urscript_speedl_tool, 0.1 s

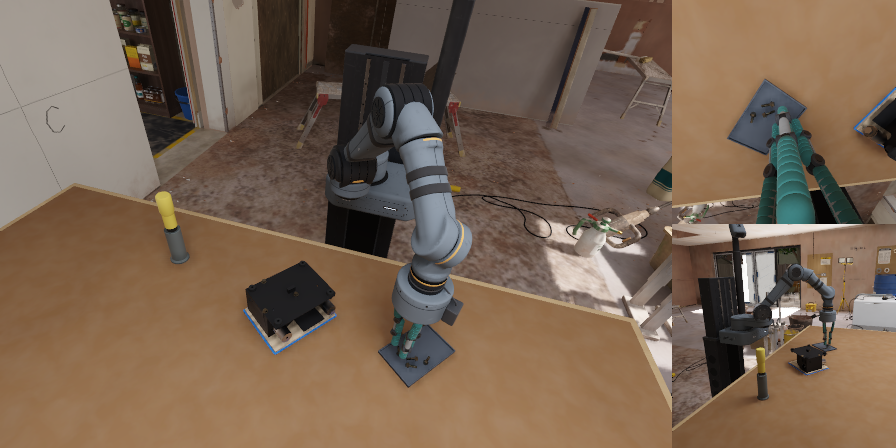R 193 653 418, 0 100 0, -91 0 -41, 21. Base. Camera 704, 5 63 78, 100 -8 0

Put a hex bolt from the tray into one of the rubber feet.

speedl(in_tool([-0.003, -0.005, 0.047, 0.00, 0.00, 0.00]), a=5)
rq_move(214)
set_base([0.000, 0.000, 0.00])
